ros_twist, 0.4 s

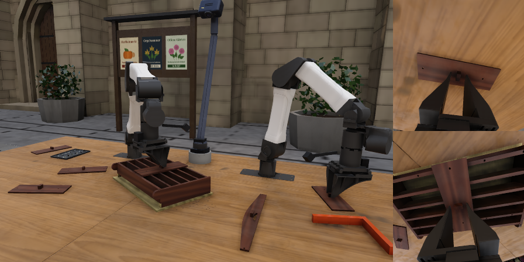R 317 -15 83, -1 -1 -100, 51 86 -2, 33. L 199 514 21, 0 -1 -100, -95 -32 0, 31. Camera 1119 433 368, -91 -37 -19, -38 93 1

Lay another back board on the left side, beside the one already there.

right_twist: {linear: {x: -0.001, y: -0.012, z: 0.076}, angular: {x: 0.13, y: -0.16, z: 0.26}}
right_gripper: {position: 0.034}
left_twist: {linear: {x: 0.000, y: 0.000, z: 0.000}, angular: {x: 0.00, y: 0.00, z: 0.00}}
left_gripper: {position: 0.031}
